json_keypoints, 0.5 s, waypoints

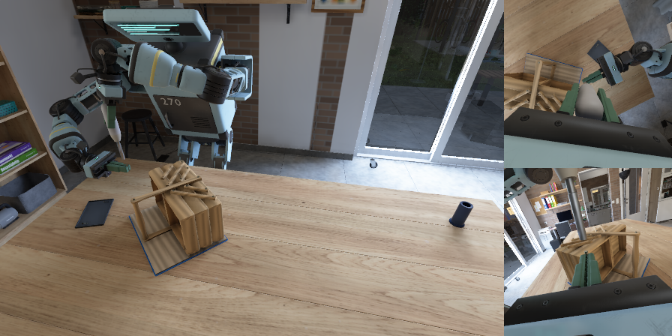R 519 -42 948, 1 100 -3, 100 -1 1, 2. L 527 -42 1126, 18 -16 -97, -65 -76 1, 33. Base. Camera 1211 565 1468, -82 -18 -54, -21 98 0
{"right": {"points": [518.0, -162.1, 952.0, 507.6, -42.1, 948.3, 529.7, -42.3, 948.4]}, "left": {"points": [505.4, -22.8, 1242.3, 509.8, -62.5, 1126.1, 544.4, -22.0, 1125.7]}, "base": [0.0, 0.0, 0.000]}

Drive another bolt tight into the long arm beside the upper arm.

{"right": {"points": [518.0, -162.1, 952.1, 506.5, -42.1, 948.4, 530.8, -42.2, 948.5]}, "left": {"points": [503.4, -16.9, 1223.5, 518.5, -44.1, 1107.2, 531.6, -28.7, 1107.0]}, "base": [0.0, 0.1, 0.000]}
